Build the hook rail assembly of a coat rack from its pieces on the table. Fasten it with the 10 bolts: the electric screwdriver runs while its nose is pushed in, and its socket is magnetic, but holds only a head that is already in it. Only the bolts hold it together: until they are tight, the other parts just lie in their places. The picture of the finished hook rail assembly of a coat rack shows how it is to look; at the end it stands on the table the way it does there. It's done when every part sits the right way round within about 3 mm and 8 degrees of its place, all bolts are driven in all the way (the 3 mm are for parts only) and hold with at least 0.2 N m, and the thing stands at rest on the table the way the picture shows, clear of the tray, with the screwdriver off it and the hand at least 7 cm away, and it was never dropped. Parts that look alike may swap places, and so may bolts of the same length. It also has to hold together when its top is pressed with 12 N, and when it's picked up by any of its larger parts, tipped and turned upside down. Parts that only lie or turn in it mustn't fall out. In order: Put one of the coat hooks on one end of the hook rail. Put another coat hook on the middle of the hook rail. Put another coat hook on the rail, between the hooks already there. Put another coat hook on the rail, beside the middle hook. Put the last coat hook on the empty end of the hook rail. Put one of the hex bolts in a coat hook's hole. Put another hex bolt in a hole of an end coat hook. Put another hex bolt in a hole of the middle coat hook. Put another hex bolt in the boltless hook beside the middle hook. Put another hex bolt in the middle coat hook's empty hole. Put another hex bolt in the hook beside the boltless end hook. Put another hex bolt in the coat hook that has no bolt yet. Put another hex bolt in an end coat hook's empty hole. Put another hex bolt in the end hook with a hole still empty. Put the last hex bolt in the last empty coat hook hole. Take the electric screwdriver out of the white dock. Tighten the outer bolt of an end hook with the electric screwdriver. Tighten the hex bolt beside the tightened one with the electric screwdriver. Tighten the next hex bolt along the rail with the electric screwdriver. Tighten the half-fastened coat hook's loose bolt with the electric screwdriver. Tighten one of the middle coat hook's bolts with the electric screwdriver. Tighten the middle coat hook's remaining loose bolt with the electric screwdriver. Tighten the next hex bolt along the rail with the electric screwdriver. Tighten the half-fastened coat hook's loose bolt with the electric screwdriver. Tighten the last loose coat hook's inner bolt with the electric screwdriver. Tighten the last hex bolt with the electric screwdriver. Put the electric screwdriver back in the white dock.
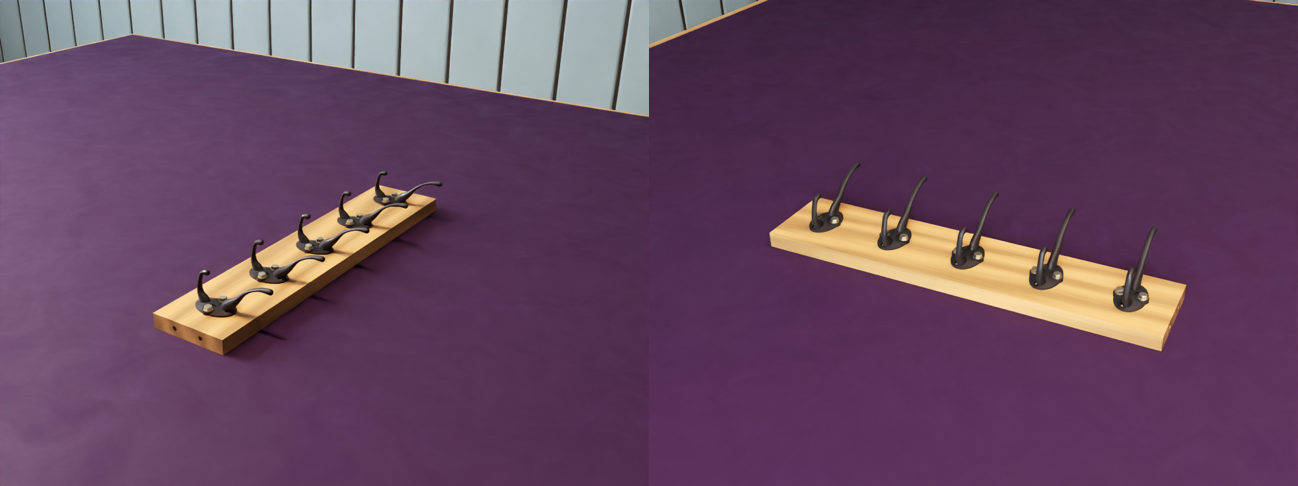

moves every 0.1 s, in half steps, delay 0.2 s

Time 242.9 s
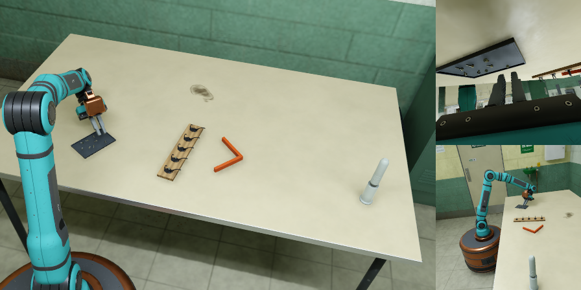C545 R397794548543563436582501557012

R509506487497496498500
R511508481496496495500
R513510478496496495500
R514512478496496495500
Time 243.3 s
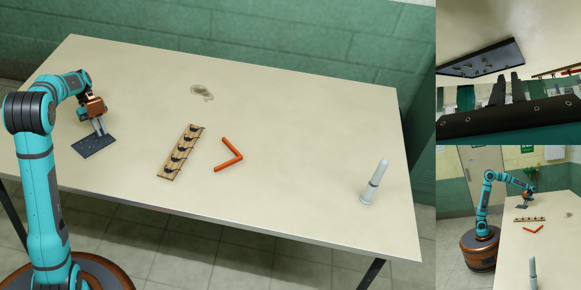C545 R398794547545562436581501558012

R514514481495496496500
R509516487
R506514492
R502512494
